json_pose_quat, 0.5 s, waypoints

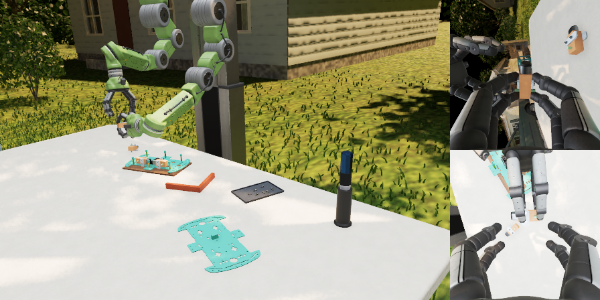R 414 -30 192, 10 21 -97, 99 -12 7, 76, tips 18 -46 147, 18 46 146, -18 46 147, -18 -45 146. L 435 9 147, -1 -99 -16, 13 15 -98, 19, tips 18 18 146, 18 -17 147, -18 -15 146, -18 15 147. Base. Camera 1157 1428 550, -64 -70 -33, -72 69 -5
{"right": {"position": [0.414, -0.030, 0.192], "rotation": [0.047, -0.742, -0.661, -0.106], "gripper": 0.076, "thumb": [0.018, -0.046, 0.147], "index": [0.018, 0.046, 0.146], "middle": [-0.018, 0.046, 0.147], "ring": [-0.018, -0.045, 0.146]}, "left": {"position": [0.435, 0.009, 0.147], "rotation": [0.037, 0.054, 0.758, -0.649], "gripper": 0.019, "thumb": [0.018, 0.018, 0.146], "index": [0.018, -0.017, 0.147], "middle": [-0.018, -0.015, 0.146], "ring": [-0.018, 0.015, 0.147]}, "base": [0.000, 0.000, 0.000]}

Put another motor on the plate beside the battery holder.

{"right": {"position": [0.414, -0.032, 0.199], "rotation": [0.048, -0.742, -0.661, -0.104], "thumb": [0.018, -0.047, 0.147], "index": [0.018, 0.046, 0.147], "middle": [-0.018, 0.046, 0.146], "ring": [-0.018, -0.046, 0.146]}, "left": {"position": [0.436, 0.009, 0.147], "gripper": 0.005, "thumb": [0.018, 0.006, 0.142], "index": [0.018, 0.002, 0.139], "middle": [-0.018, 0.000, 0.141], "ring": [-0.018, -0.001, 0.140]}, "base": [0.000, 0.001, 0.000]}
